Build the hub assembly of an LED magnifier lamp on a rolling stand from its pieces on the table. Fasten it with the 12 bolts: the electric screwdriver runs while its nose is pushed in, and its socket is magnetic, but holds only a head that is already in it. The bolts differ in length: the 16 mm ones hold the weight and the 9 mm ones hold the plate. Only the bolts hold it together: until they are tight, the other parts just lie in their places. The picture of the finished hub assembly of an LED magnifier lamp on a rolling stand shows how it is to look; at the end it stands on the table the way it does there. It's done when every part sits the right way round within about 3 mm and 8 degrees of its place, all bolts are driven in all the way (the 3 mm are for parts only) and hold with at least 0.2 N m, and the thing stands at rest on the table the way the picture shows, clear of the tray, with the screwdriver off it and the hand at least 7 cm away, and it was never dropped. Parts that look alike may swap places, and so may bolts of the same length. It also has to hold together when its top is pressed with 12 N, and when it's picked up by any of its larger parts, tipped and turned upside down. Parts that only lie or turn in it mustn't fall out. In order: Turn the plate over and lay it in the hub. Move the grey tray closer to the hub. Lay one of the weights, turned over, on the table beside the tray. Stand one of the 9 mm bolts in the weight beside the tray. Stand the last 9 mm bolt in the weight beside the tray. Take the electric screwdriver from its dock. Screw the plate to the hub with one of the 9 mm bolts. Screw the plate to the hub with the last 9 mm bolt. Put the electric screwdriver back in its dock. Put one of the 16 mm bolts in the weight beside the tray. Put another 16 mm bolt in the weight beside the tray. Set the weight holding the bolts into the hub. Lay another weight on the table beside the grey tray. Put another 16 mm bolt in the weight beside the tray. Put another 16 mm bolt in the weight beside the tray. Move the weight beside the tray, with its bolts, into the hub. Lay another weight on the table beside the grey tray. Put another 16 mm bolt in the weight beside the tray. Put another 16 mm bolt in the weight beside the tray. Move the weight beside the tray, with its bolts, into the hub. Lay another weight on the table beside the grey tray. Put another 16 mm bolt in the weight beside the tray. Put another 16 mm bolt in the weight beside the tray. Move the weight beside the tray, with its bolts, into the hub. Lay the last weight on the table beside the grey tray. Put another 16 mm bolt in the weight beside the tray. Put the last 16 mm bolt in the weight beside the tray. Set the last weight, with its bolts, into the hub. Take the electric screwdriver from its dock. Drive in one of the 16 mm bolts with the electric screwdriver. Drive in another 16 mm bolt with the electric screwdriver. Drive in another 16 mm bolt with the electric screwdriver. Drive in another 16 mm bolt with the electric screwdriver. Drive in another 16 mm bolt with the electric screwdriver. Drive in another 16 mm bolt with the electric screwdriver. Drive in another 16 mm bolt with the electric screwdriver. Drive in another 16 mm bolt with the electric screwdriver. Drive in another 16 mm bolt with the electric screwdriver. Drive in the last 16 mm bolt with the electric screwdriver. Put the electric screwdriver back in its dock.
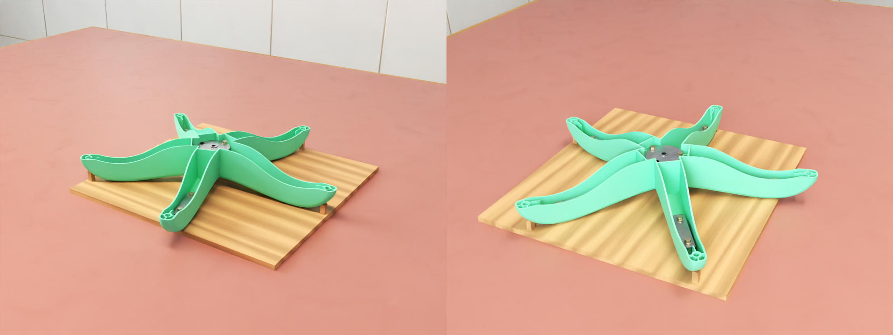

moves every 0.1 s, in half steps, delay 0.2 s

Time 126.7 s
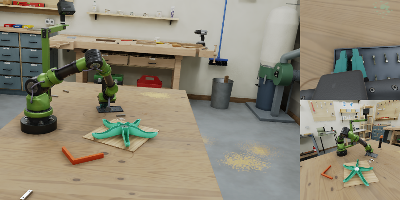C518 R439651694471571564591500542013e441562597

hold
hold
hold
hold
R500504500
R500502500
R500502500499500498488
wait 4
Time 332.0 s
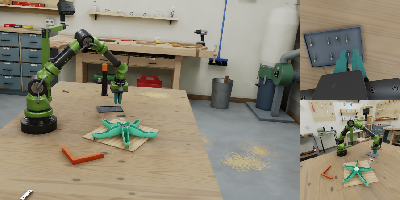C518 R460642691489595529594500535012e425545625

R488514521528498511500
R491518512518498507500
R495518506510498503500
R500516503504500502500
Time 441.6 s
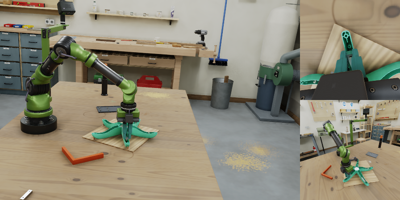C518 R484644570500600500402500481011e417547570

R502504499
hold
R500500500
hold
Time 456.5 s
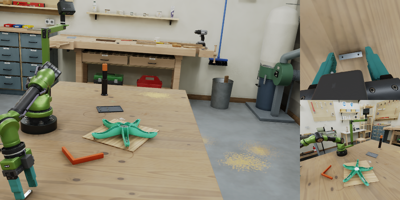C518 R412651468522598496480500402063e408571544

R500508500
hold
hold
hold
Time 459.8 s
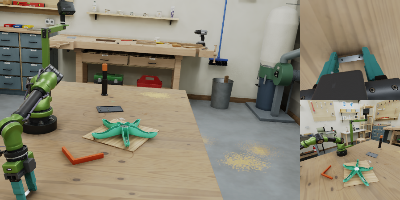C518 R412652468520598496480500402051e409572543

R523458528500492500500
R536458545500488500500
R544462559500486500500
R549466568501484502500e530454557
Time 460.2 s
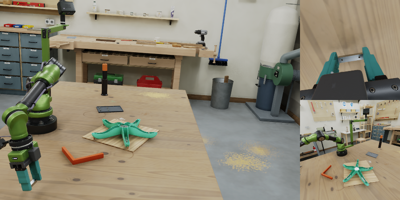C518 R416643473520598496484500401051e411566548

R551470574501482502500
R550474577502482499500
R546476578502482499500
R543478578501480502500e511462562
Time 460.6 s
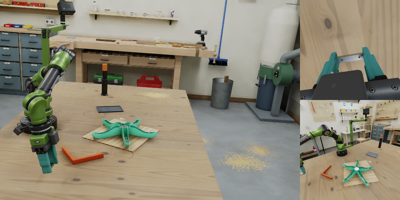C518 R427636488520598499496499400051e417555560

R539478578501480502500
R536480581502480499500
R532480583502480499500
R532482583501480502500
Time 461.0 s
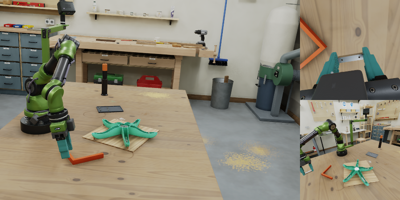C518 R436631506520598502511500401051e419546574

R533482580501478502500e488470557
R536482578500478500500
R542482573502476499500
R550482570502474499500
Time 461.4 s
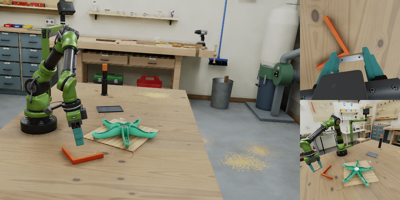C518 R443627524519598505527500404051e416537587

R555484566500474500500
R556486565500474500500e502496533
R555488566501474502500
R552490569500474500500
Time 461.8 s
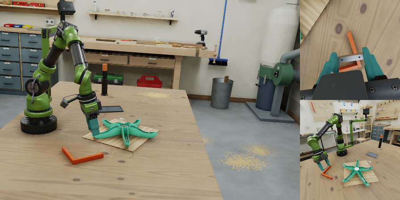C518 R454624539518598509545500411051e412533596

R546492571500474500500
R542494573502474499500
R539496576502474499500
R536498578500474500500
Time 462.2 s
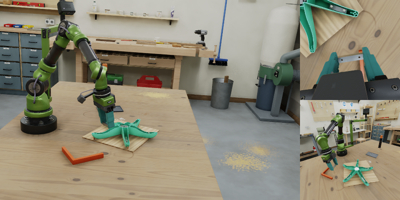C518 R465622555516598512562500422051e412533602

R533498578500476500500
R529498578500476500500
R526502581502474499500e499500526
R521504582502474499500
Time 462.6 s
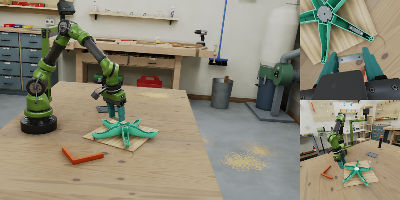C518 R473621572513598515576500435051e411532607

R515506584500474500500
R512506583500474500500
R510508583500474500500
R506512585500474500500
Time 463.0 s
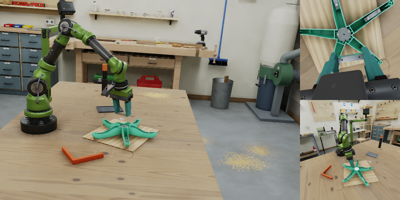C518 R478622590510598518588500452051e410531612

R504514585500474500500
R501516584501474502500
R495520584501474502500e502506529
R491522584502474499500
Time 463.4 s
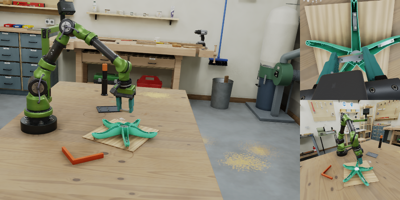C518 R479625609506598519596500471051e409532616

R487520582502474499500
R484520582500474500500
R481524582500474500500
R477526580500476500500
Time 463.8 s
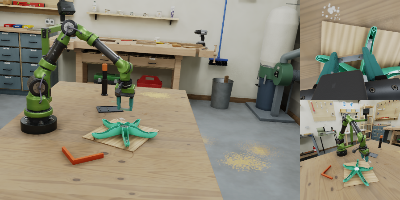C518 R477629628502598521600500491051e409533622

R474530579500476500500
R476534581500474500500
R478536581500474500500e508518537
R485538576502478499500
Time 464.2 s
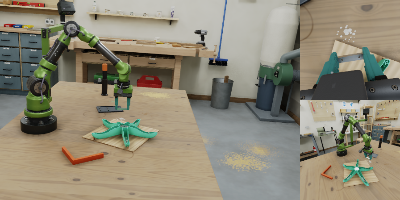C518 R471636646498598520599500510051e410534627

R490542567502482499500
R497544552500486500500
R502542536500490500500
R502536519
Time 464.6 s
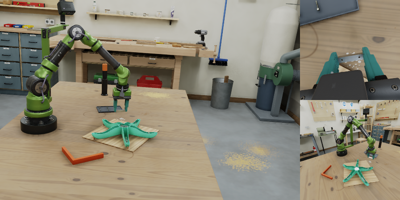C518 R469646663494598519596500527051e414540637

R502526506
R500516503
R500508500
R499504498
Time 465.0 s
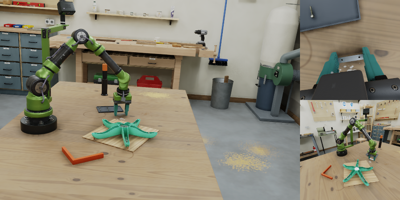C518 R469652666494598520596500529051e417543639

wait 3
R502500499
hold
R500500500500500500515
R500500500500500500511
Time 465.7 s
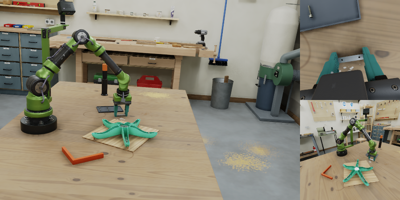C518 R469653666494598520596500529051e417544639

hold
hold
hold
hold
hold
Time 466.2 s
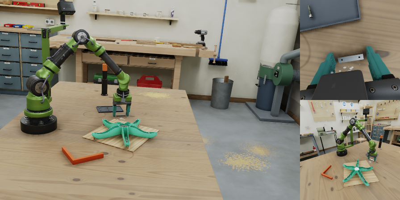C518 R469653666494598520596500529065e417544639

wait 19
R500498500
R500492500
R497482502
R493474508504500502500
R483468518512500503460
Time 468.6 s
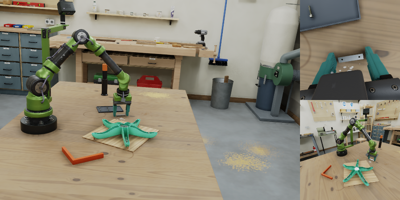C518 R469652666494598520596500529062e417544638

R467466530520500507460e483478480
R452470543529502508460
R441478554536502511500
R439488558538502511460
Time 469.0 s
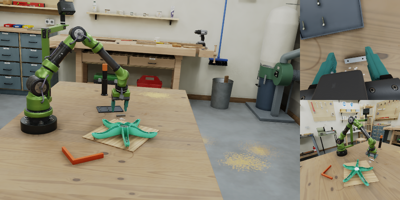C518 R465646670491596528596500529062e414540635

R447500552534502509500
R462510539526500508500
R475518524516500505500
R487520512
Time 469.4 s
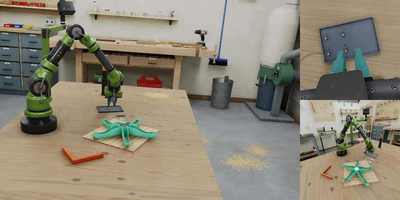C518 R451643683485582554596500527022e414537629

R495516504503500500500
R500510500
R500504500
hold
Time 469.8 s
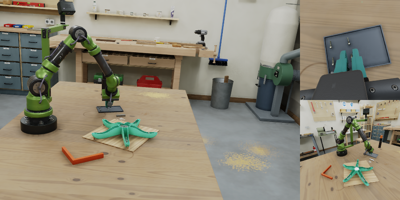C518 R449647685484579559596499527013e417539629

hold
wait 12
R500502500
R500504500
R502508499
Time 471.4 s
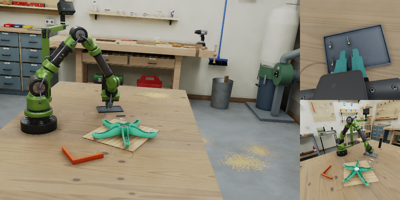C518 R449647685484579559596499527013e417539629

R502512499
R502514499
R499512498
R499510498
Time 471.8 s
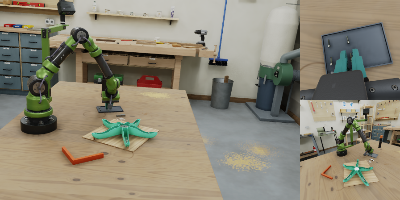C518 R449649685484579559596499528013e418540629

R500508500
Re502504509
hold
hold
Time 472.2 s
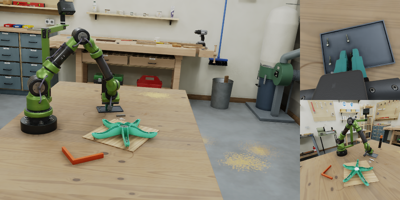C518 R449651685483579559596500528013e420541630

hold
hold
R500504500500500500500
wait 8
R500502500
hold
R501500502500500500488
hold
R500500500
hold
